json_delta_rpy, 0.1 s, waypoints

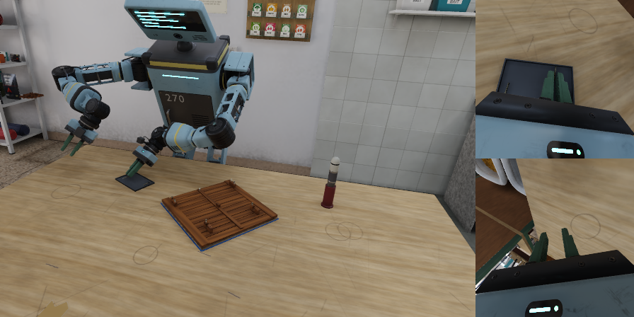R 492 -352 135, 46 -45 -77, -24 77 -59, 28. L 415 -131 31, 66 -42 -63, -53 -85 1, 6. Base. Camera 1441 574 646, -89 -20 -41, -24 97 4

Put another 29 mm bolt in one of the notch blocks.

{"right": {"position": {"x": 0.0, "y": 0.1, "z": 0.0}, "rotation": {"roll": 0.4, "pitch": 0.0, "yaw": -0.1}}, "left": {"position": {"x": 11.9, "y": 53.5, "z": 13.6}, "rotation": {"roll": -7.9, "pitch": 8.8, "yaw": 7.0}, "grip": 0.00}, "base": {"forward": 0.2, "left": 0.2, "turn_left": 0.0}}
